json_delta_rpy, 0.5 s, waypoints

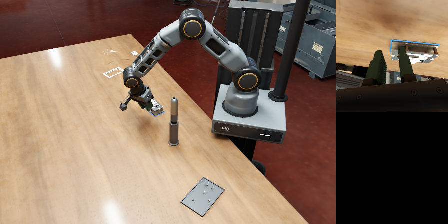R 121 -418 82, -25 23 -94, -40 -91 -12, 24. Base. Camera 1202 -32 934, -76 -20 -61, -25 97 0

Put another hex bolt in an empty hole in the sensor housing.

{"arm": {"position": {"x": 117.0, "y": 44.4, "z": -6.9}, "rotation": {"roll": 14.5, "pitch": -13.4, "yaw": 35.0}}}
